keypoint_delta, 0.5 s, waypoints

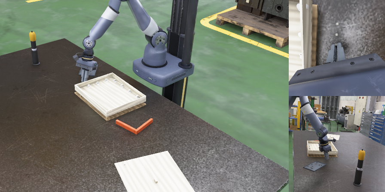R -292 1042 1785, -13 96 -26, -89 0 45, 6. Base. Camera 1062, 3 54 84, 100 -5 0

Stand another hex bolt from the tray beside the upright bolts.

R500504501497499501505499497 B500500500
